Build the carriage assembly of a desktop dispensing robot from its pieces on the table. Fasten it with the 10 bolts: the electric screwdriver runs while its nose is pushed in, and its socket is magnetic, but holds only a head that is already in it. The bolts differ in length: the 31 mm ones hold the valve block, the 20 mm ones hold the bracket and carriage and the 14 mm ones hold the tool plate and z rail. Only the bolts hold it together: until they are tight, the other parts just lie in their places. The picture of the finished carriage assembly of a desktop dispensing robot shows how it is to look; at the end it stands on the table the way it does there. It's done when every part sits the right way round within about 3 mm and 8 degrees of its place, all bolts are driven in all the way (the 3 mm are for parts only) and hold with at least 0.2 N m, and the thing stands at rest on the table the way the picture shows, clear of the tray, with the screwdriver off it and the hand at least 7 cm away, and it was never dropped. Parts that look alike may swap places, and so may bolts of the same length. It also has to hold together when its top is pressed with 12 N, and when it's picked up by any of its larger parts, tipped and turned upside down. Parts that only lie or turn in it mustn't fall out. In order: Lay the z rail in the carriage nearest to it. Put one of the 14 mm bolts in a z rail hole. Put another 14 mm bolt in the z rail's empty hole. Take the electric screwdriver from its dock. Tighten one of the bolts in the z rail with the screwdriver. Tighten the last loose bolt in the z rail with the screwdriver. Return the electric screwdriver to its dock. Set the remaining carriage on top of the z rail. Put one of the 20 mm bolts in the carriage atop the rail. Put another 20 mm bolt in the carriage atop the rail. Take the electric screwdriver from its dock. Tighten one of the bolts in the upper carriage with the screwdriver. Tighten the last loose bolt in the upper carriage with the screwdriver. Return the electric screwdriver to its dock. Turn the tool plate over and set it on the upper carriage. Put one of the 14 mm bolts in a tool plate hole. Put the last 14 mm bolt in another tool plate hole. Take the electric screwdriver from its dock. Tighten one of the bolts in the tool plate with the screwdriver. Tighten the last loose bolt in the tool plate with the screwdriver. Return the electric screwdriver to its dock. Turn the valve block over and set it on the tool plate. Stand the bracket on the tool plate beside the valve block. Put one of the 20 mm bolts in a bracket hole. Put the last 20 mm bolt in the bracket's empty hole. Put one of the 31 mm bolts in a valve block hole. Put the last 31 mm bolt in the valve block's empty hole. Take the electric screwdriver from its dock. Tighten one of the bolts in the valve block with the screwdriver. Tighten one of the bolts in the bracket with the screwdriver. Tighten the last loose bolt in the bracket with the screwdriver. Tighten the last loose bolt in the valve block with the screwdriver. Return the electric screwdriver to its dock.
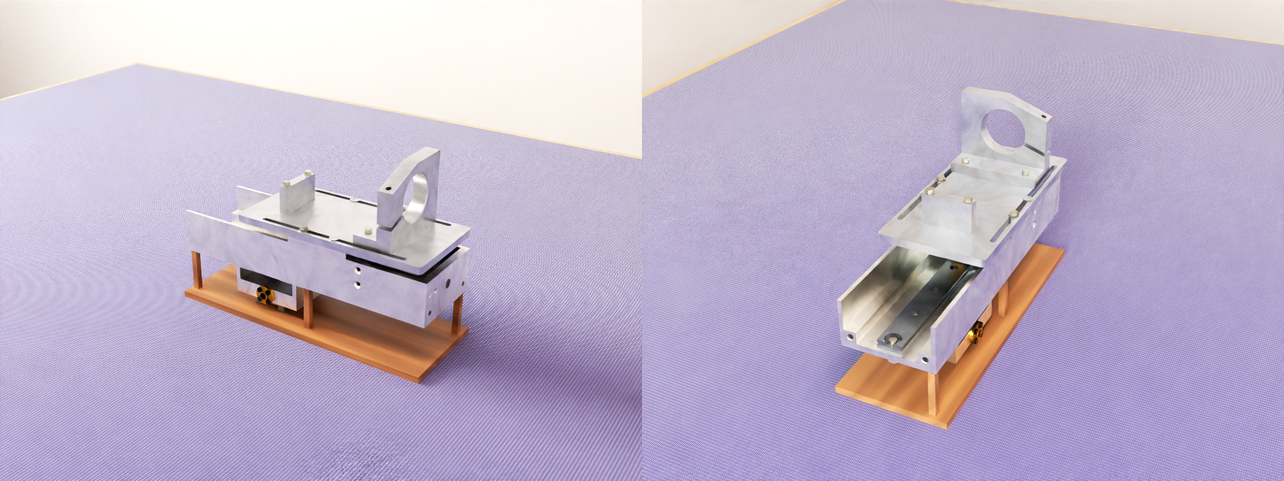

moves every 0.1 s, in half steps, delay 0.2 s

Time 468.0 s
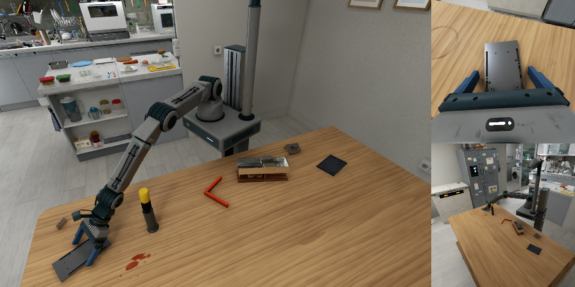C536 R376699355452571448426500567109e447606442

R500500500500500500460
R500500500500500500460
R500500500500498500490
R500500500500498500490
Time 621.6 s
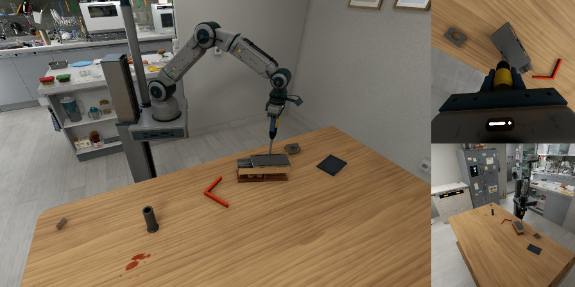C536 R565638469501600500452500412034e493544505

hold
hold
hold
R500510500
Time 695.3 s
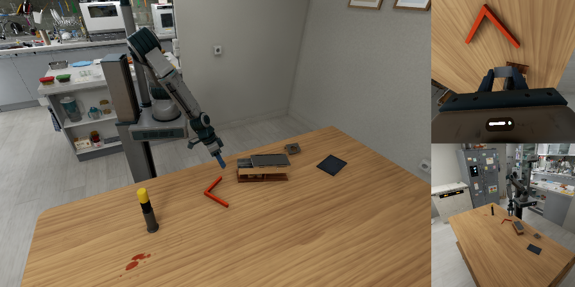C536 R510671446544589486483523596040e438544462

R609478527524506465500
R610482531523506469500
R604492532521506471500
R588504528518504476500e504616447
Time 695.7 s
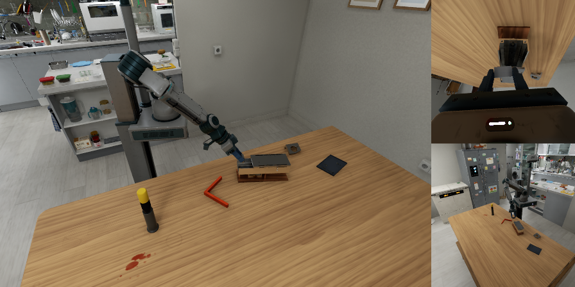C536 R533666452564577497492510599040e430560449

R563516518512502484500
R534524510506502492500
R513522503
R502514499
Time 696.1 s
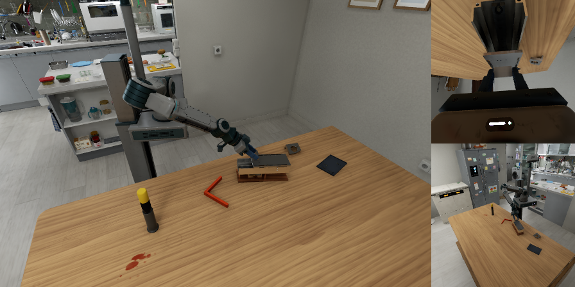C536 R549667457574567504495500600040e432579439

R499504498499500498500
hold
R498500501
hold
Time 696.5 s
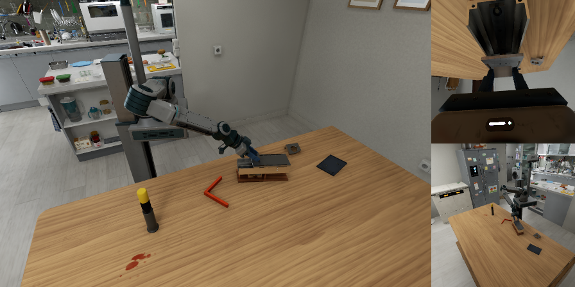C536 R549670457575566503496500600040e432586437

hold
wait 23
R504502501
R507506504
R507508504
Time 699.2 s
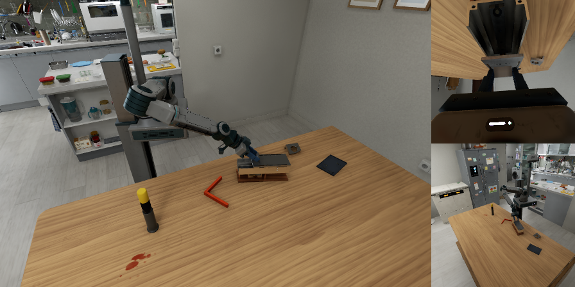C536 R549670457575566503496500600040e431586437

R503508503
R500506500
R499506498
R499504498
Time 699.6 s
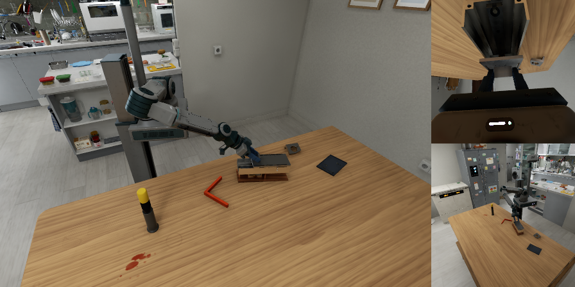C536 R550672458575566503496500600040e433588437

hold
R498504501
R498504499
hold
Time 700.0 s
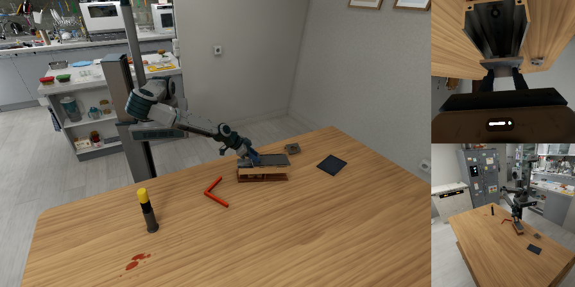C536 R550672457575566503496500600040e432589437

R498506501501500502500
hold
hold
hold
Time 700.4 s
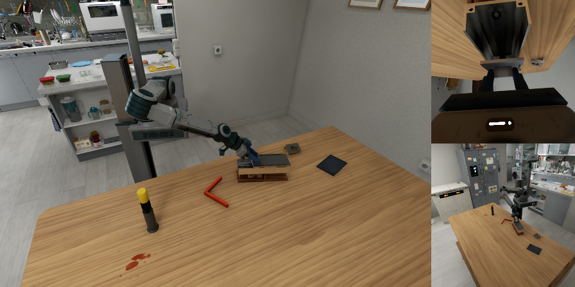C536 R550672457575566503496500600040e432589437

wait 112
R501502502501500502514
R501500502501500502511
hold
R499492498
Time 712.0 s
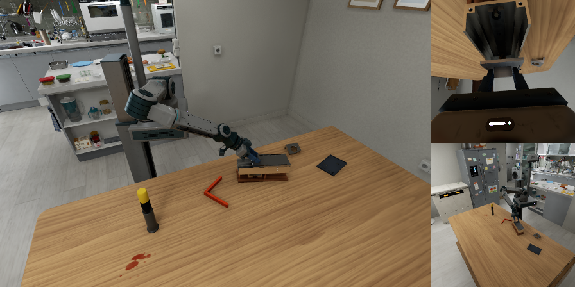C536 R550672457575566503496500600041e432589437

R499486498
R500470500
R502458499
R501448498
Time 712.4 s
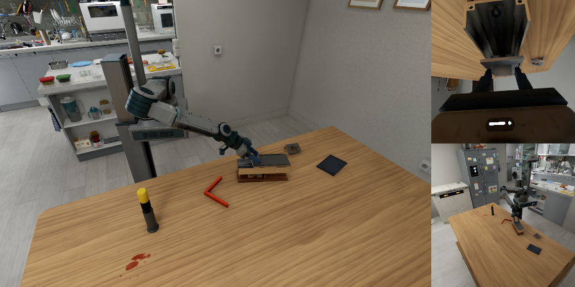C536 R550671457575566503496500600051e433587437

R500450500
R501458502
R501468502
R500482500
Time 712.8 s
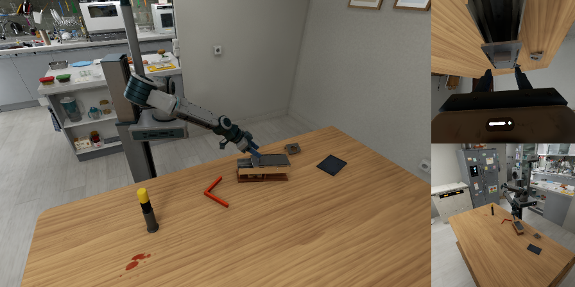C536 R550662457575566503496500600051e433576441

hold
hold
R500500500
hold
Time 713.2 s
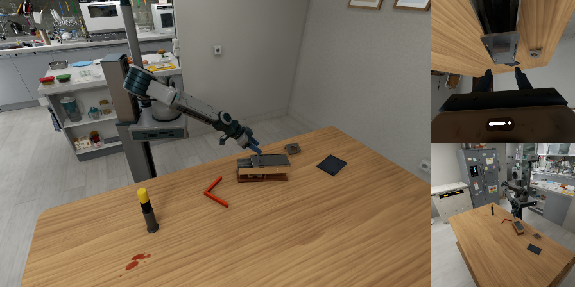C536 R550657457575566503496499600051e433571443

hold
B503500500
B509500500
B519500501
R505502503 B528500501
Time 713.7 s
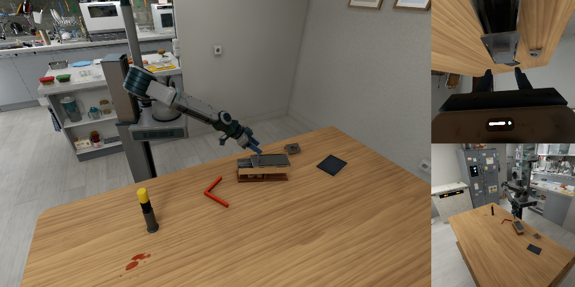C536 R550657457575566503496499600051e434571443

B537500502
R503500503 B545500502
B552500503
R502500501 B559500503
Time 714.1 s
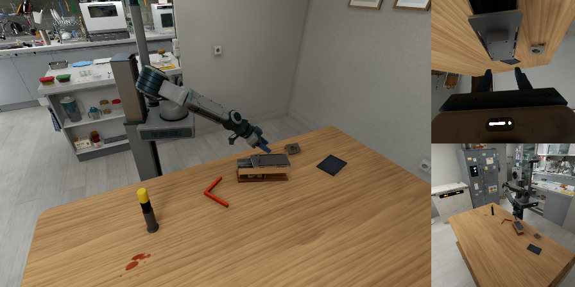C536 R561657458575566504496499600051e444571444

R502502501500498500500 B564500503
B569500503
B572500503
B574500503
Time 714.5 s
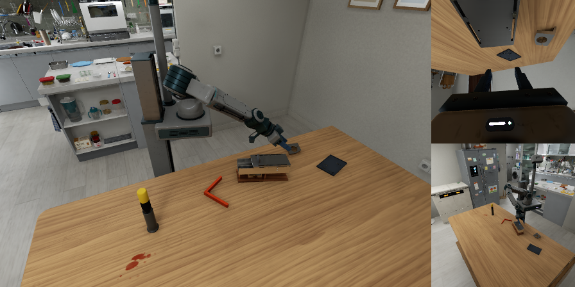C536 R588657462575566505494499600051e468571446

R501500502 B575500503
B575501504
B573501504
B570501502
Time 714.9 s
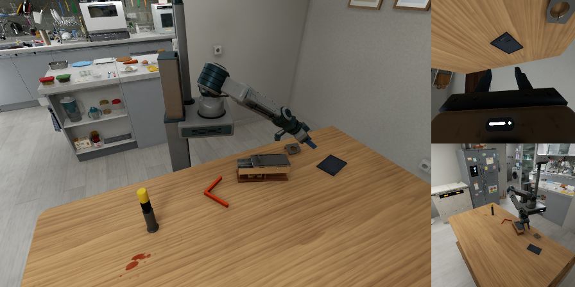C536 R619657467575566505493499600051e498571450

R497498497 B567500500
R497498495500502500500 B563500500
B557500501
B549500502
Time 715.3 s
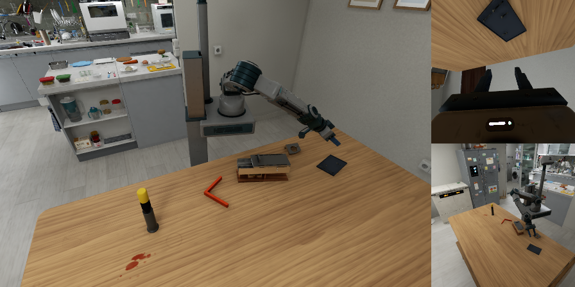C536 R645657471575566506492499600051e528571453

R498500501 B542500502
B534500501
B525500501
B515500501
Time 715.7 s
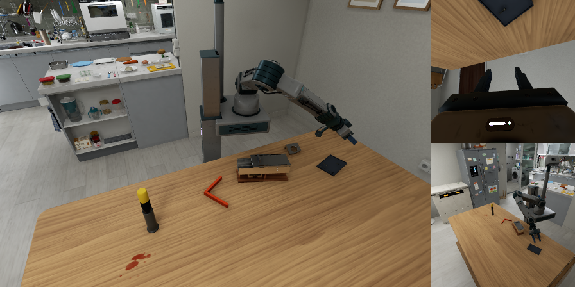C536 R667657474575566506493499600051e549571456

B507500500
R497498497
hold
hold
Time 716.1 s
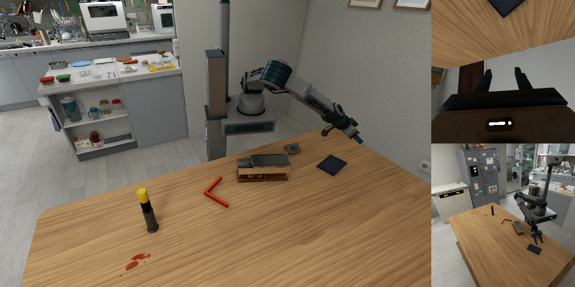C536 R673658475575566506493499600051e557571456

hold
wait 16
R500498500
R500486500
R495478503499496502500
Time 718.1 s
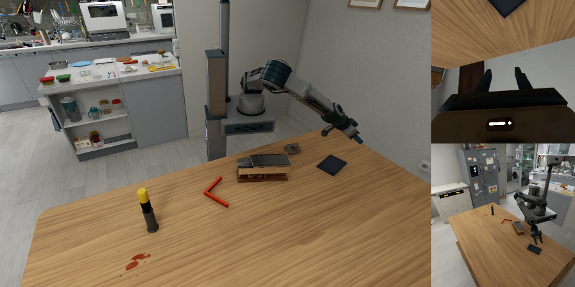C536 R673657474575566506493499600051e556571456

R473480516497486505500
R450492528494474510500
R432510533493460514500
R425524537492450517540
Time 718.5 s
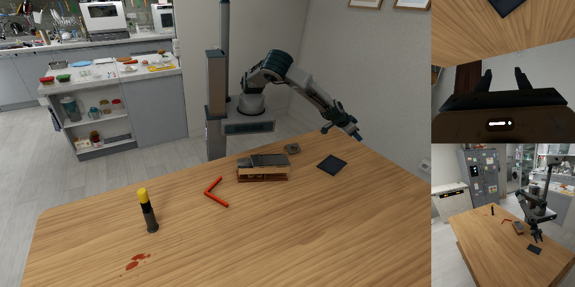C536 R670654476573568509486501599051e557563460

R423532537494444516540
R421534538495442514540
R423536537497438513515
R426536539499436511500
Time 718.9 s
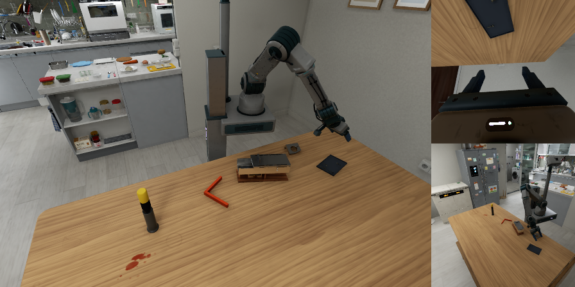C536 R655659484559576529453503588093e563547473

R429538538503436510500
R431538535504438507500e524526483
R433536535507438504500
R433536535509438502500
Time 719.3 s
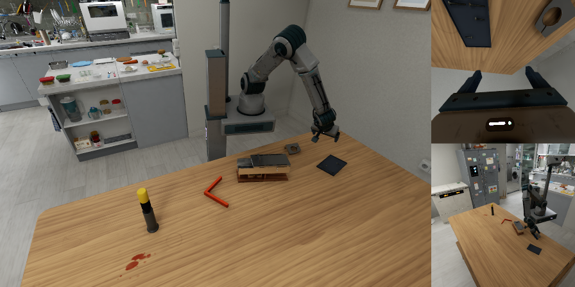C536 R640666492536579550420499560099e569546475

R433538537513438501500
R433542535516440498500
R431544537518444497500
R431546537518448497500
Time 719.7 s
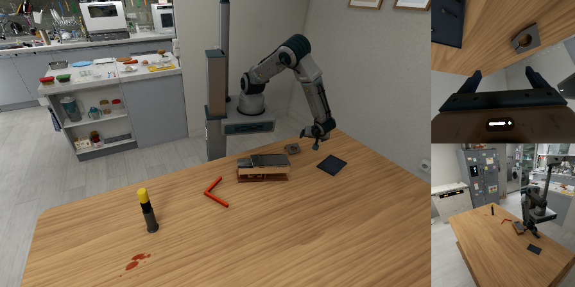C536 R626673499511575565402496521099e574553470

R440546533515458496500
R455544525514468496500e513556472
R473538514510480499500
R487532506506490500500
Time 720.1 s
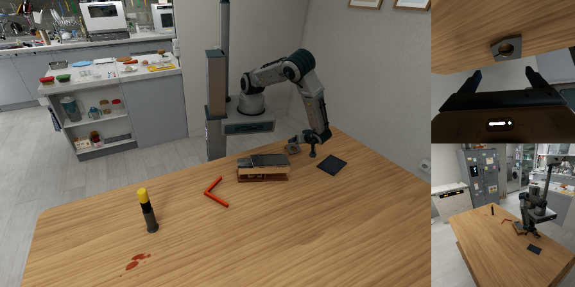C536 R613683506489567574401498487099e578565464

R496520501
hold
hold
hold
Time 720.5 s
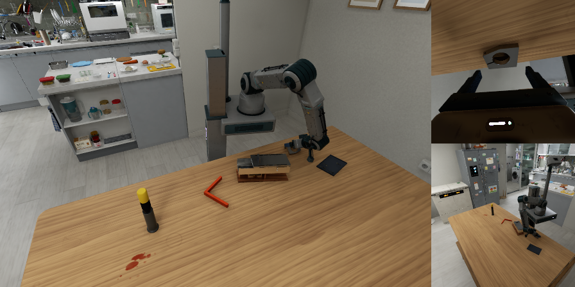C536 R610688507484563576402499480099e580573461

hold
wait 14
R502504501500498500500
R502510501
R504518501500498500500
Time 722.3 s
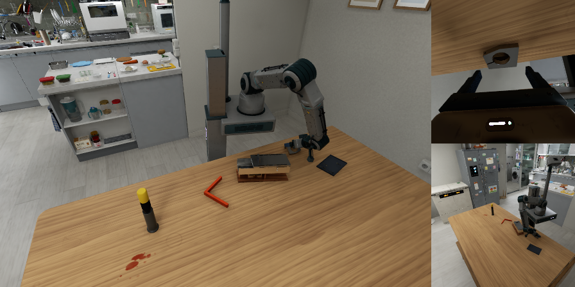C536 R610688507484564576402499481099e580572461

R502524501500498500500
R502532501
R502534501
R500526500
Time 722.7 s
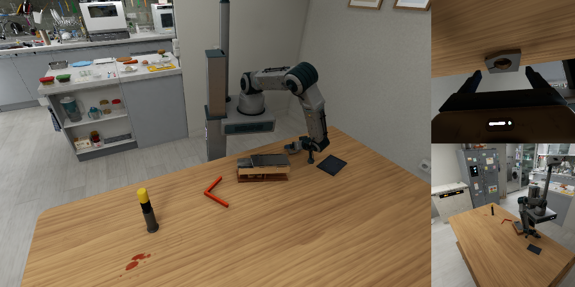C536 R611691508483564575402499479099e582575460

R500514500
R500508500
hold
R500502500
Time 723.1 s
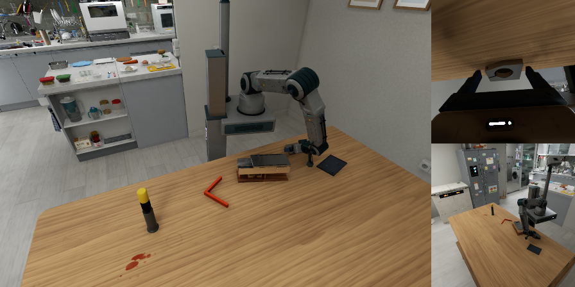C536 R611697508483563575402499479099e584580459

R498500501498500501460
R498500501498500501460
R500500500500500500460
R500500500500500500490
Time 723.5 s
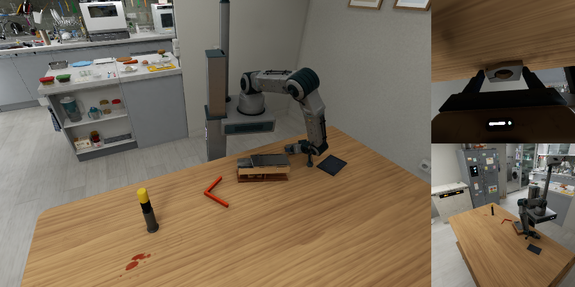C536 R611697508483564575402499479074e584580459

R500500500500500500490
R500500500500500500490
hold
hold
hold
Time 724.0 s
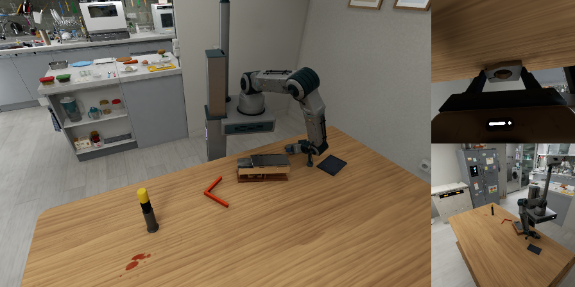C536 R611697508483564575402499479075e584580459

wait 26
R501494502
R501482502
R501464502498502507500
R500446500493506521500e512446530
R499432498485510535500
R498422494477512546500
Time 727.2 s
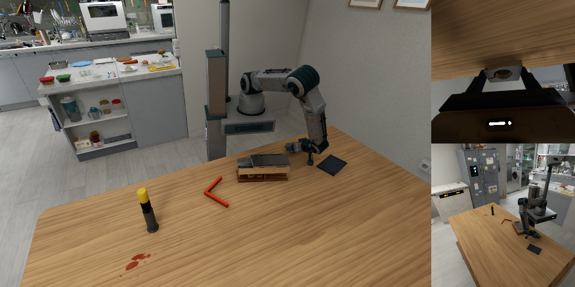C536 R611694508482564575402497479075e584577460

R495416491473514553500
R492418488469518556500e536424579
R486424479465518555500
R480432470463518554500
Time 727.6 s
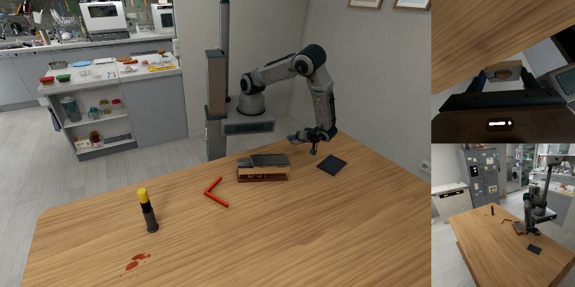C536 R611679507469567567406466490075e592560474

R474438464458520553500
R468444457456520551500
R462452452453518548500
R463464448450518547500e517482539
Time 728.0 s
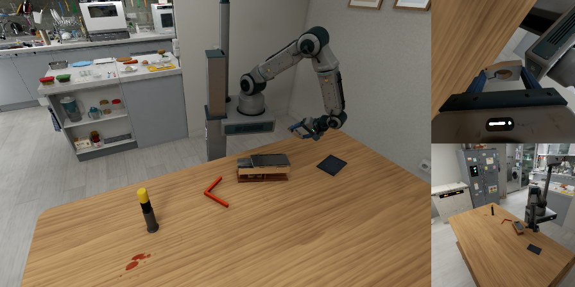C536 R607665501451568555426435516075e597548488

R463476446447518543500
R462484442445518542500
R461492440442516538500
R460498436441516535500
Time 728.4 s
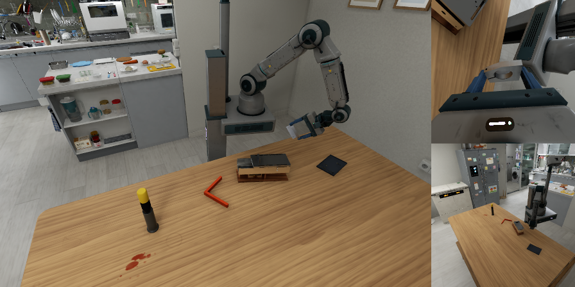C536 R601658493437566541451425545075e600544497

R460502434438514531500
R455504433437514529500e533520514
R453508434436512525500
R448512431438512523500
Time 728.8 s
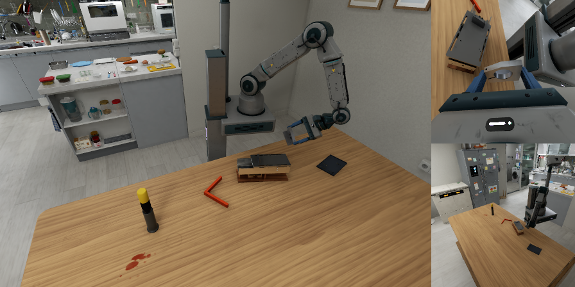C536 R591656478423560522479445581075e607545502

R451518432441508518500
R455526440450506514500
R468532457463504510500e531542494
R484536477481502505500
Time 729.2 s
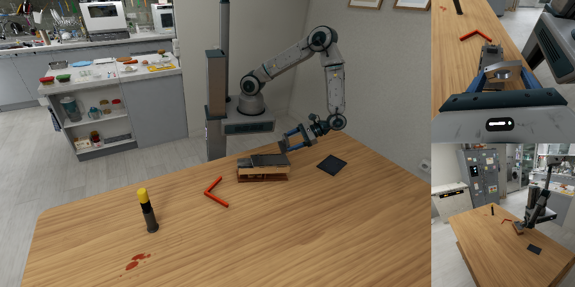C536 R581658464415552504494483598075e614551505

R498530492492500502500
hold
R501504502
hold
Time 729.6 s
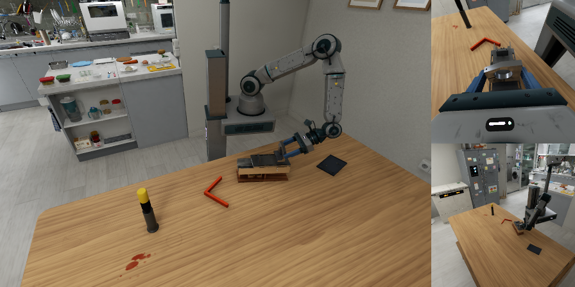C536 R577665458413548497496500600075e619559503

hold
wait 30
R500502500
R499504498
R499508498498500501500
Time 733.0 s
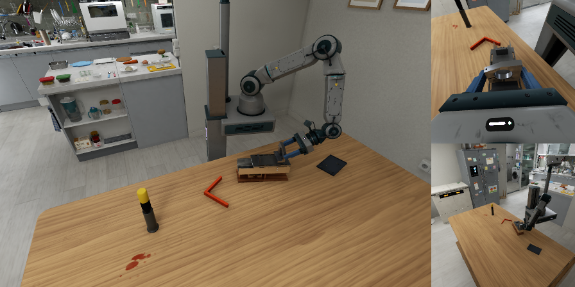C536 R577665459413548497496500600075e620559503

R499510498
R500510500
R500508500
R500506500
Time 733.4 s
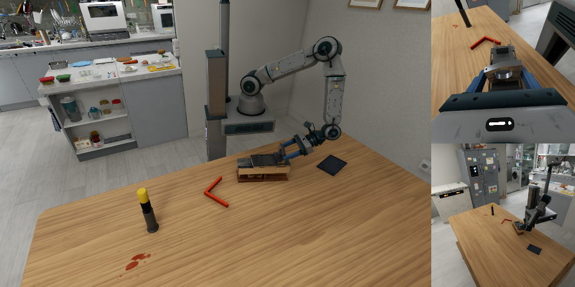C536 R577667458413548496496501600075e620560503

R502504499
hold
R500502500
hold
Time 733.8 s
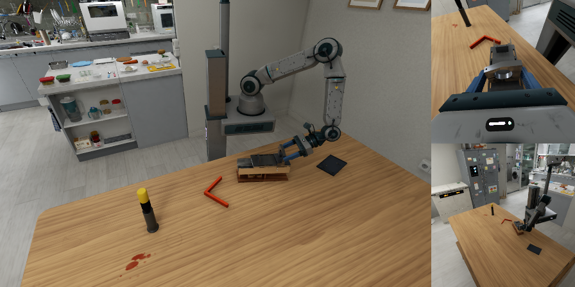C536 R577668458412548497496501600075e621562502

R498504501499500498500
hold
hold
hold
R498506501
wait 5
R499502498
hold
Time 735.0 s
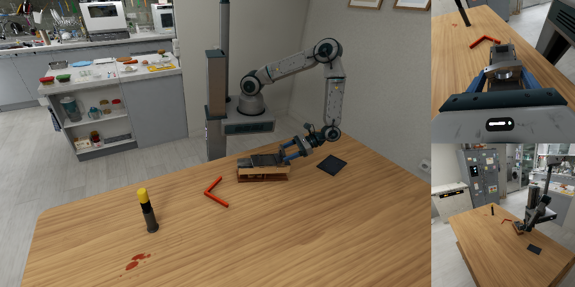C536 R577669458413548497496500600075e621562502

hold
hold
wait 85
R498500501500500500514
R498500501500500500511
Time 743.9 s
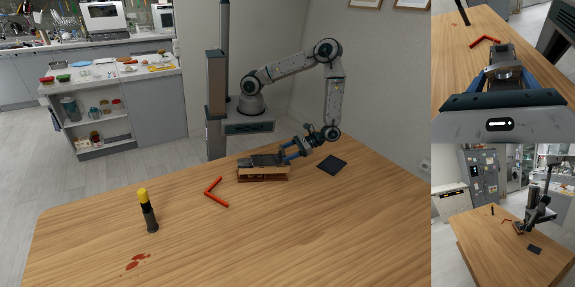C536 R577669458413549497496500600075e621562502

hold
R500490500
R500476500
R499454498
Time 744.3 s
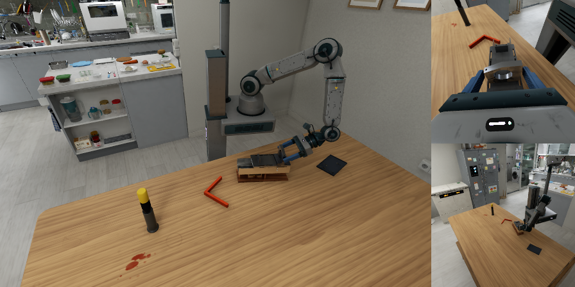C536 R577669459413548497497500600086e621562502

R502438499499500498500e470448519
R529448507502498483500
R562472514505498464500
R584502519504498447500
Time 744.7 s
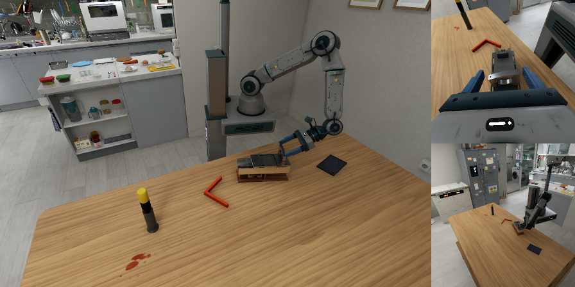C536 R578659458413550497496501600086e618555505

R586520520504500439460
R582530521503504435460e439450496
R580532520503508433460
R576534519501510434465
